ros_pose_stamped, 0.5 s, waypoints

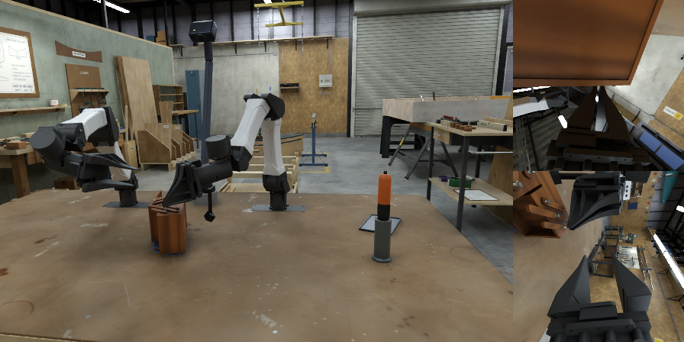R 500 -26 221, 3 97 -25, -13 26 96, 40. L 470 52 141, 64 -75 -15, 76 65 1, 6. Camera 1331 450 419, -96 -17 -21, -17 99 -3
right_pose: {position: {x: 0.5000, y: -0.0258, z: 0.2207}, orientation: {x: -0.042, y: 0.791, z: 0.608, w: 0.050}}
right_gripper: {position: 0.0402}
left_pose: {position: {x: 0.4695, y: 0.0516, z: 0.1408}, orientation: {x: 0.323, y: 0.688, z: -0.270, w: 0.591}}
left_gripper: {position: 0.0059}

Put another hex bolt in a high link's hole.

right_pose: {position: {x: 0.4999, y: -0.0258, z: 0.2207}, orientation: {x: -0.042, y: 0.792, z: 0.607, w: 0.050}}
left_pose: {position: {x: 0.4695, y: 0.0511, z: 0.1355}, orientation: {x: 0.324, y: 0.691, z: -0.271, w: 0.587}}
left_gripper: {position: 0.0000}
